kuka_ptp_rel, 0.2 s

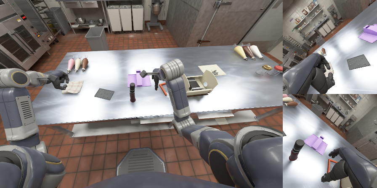R joints 5 37 -23 112 2 -108 20, 499 -121 244, 5 0 -100, 100 0 5, 73, tips 15 9 128, 23 96 127, 6 98 126, -10 41 64, -21 39 58. L joints 67 50 -42 102 46 -89 -2, 505 397 262, 14 0 -99, -99 0 -14, 3, tips 18 -34 106, 18 -60 108, 6 -44 74, -10 -40 66, -21 -39 60. Torso joints 580. Base. Camera 107 -4 673, 59 -5 -80, -7 -100 0

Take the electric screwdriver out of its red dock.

R: PTP_REL {A1 -5.75, A2 3.25, A3 -1.55, A4 -5.49, A5 -1.95, A6 0.54, A7 5.11}
R: GRIP(36.5)
R: SET_thumb({thumb_x 0.5, thumb_y 14.6, thumb_z -3.2})
R: SET_index({index_x -0.6, index_y -8.2, index_z 0.3})
R: SET_middle({middle_x 0.0, middle_y -7.9, middle_z -1.0})
R: SET_ring({ring_x 0.0, ring_y 0.0, ring_z -1.8})
R: SET_little({little_x 0.4, little_y 0.6, little_z -1.8})
L: GRIP(3.2)
